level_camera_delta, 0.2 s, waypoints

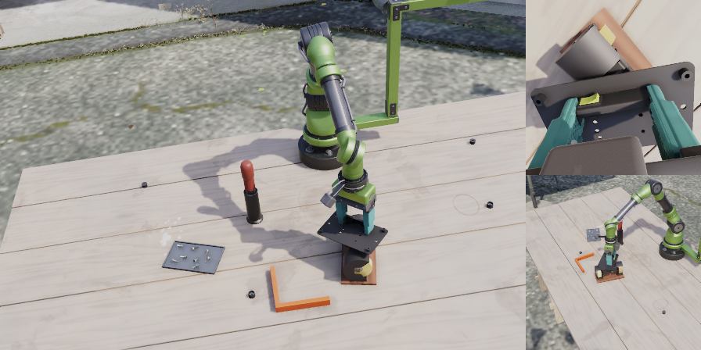R 115 1091 1098, 3 100 -3, 80 -4 -60, 63. Camera 1210, -7 64 77, 99 11 0

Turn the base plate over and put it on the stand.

R500501500500500500521
